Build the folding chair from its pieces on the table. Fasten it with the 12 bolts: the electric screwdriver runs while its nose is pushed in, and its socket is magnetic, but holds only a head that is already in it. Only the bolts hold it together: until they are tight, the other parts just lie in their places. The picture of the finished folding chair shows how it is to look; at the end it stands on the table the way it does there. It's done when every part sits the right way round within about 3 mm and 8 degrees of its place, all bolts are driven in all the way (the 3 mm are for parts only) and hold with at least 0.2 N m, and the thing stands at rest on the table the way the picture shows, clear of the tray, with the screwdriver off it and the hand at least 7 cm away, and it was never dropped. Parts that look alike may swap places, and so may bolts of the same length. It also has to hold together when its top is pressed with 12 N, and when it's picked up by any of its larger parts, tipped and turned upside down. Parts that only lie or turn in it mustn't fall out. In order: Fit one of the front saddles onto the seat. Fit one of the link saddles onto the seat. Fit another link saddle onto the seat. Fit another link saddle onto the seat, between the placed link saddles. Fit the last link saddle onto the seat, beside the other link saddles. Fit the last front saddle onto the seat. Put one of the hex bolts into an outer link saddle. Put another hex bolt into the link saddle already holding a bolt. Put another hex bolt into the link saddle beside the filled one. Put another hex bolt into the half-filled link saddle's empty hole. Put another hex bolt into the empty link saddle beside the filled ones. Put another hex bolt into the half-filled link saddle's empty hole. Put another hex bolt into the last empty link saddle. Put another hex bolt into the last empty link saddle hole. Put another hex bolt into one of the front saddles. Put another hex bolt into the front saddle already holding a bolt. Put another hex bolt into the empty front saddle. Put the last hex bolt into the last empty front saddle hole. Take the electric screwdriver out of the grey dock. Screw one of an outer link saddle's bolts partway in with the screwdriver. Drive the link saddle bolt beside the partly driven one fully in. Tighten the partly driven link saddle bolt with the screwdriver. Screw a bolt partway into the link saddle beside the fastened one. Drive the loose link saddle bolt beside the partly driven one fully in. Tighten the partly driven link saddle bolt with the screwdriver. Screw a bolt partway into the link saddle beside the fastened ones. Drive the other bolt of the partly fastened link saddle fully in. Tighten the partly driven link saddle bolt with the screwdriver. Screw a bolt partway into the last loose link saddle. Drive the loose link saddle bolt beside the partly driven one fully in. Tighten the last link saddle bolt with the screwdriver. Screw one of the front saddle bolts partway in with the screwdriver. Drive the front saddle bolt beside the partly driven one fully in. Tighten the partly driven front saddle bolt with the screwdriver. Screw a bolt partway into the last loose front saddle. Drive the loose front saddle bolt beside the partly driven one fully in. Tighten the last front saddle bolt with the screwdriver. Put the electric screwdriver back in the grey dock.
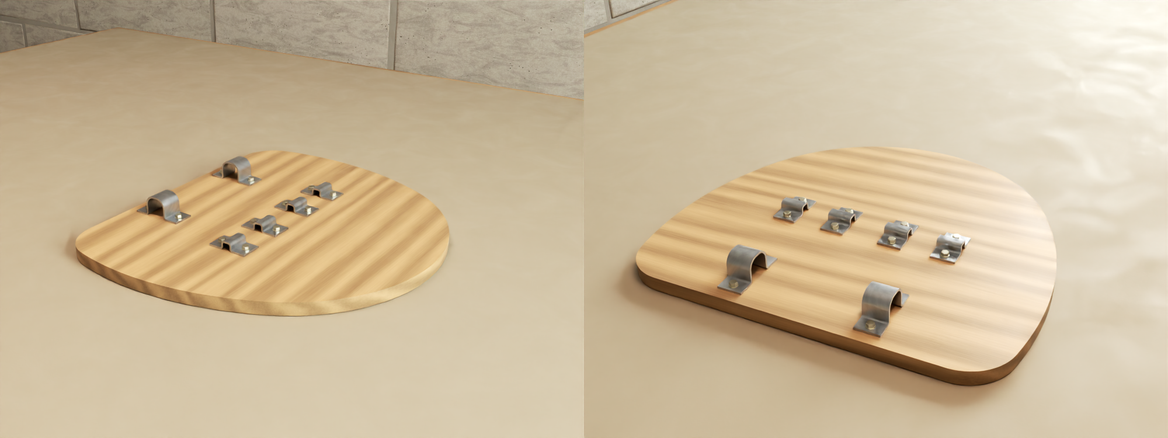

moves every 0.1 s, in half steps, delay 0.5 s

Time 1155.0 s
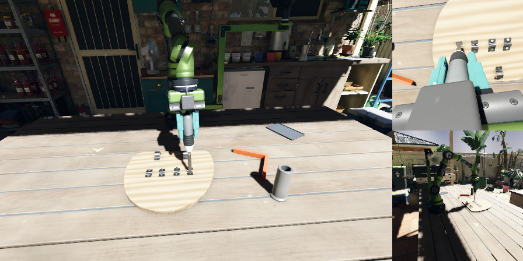C527 R492565365503598483401500485032e474479445

R501498498
hold
R502498501
hold
hold
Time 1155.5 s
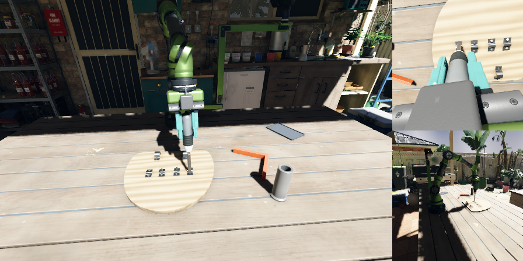C527 R492565365503599484401501485032e474479445

hold
hold
hold
Re520498504
hold
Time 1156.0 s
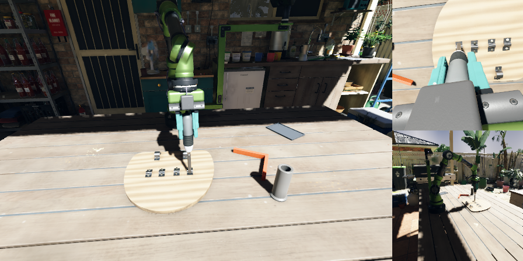C527 R492565365503599483401500485032e474479445

hold
hold
hold
hold
hold
